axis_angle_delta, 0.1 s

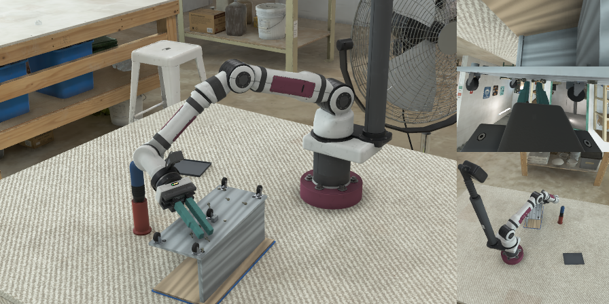R 530 -9 142, 26 88 -40, -96 28 0, 13. Camera 1475 824 887, -71 -57 -41, -61 79 -3

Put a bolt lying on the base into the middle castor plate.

position: 0.1 0.2 -0.5; rotation: -0.09 0.08 -0.99 0.5
